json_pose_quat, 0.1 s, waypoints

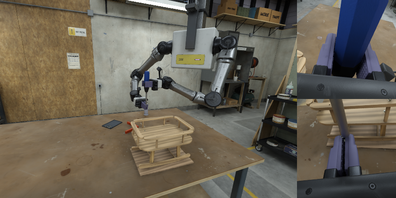R 369 -195 219, 42 88 -23, 90 -43 0, 2. L 387 -190 382, 88 -47 0, -47 -88 1, 32. Base. Camera 1154 319 519, -82 -51 -25, -54 84 3
{"right": {"position": [0.369, -0.195, 0.219], "rotation": [0.331, -0.664, -0.419, -0.524], "gripper": 0.002}, "left": {"position": [0.387, -0.190, 0.382], "rotation": [0.175, 0.687, -0.170, 0.684], "gripper": 0.032}, "base": [0.000, 0.000, 0.000]}

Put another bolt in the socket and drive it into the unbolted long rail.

{"right": {"position": [0.371, -0.193, 0.221], "rotation": [0.354, -0.631, -0.404, -0.560], "gripper": 0.005}, "left": {"position": [0.388, -0.190, 0.377], "rotation": [0.178, 0.688, -0.178, 0.681], "gripper": 0.020}}
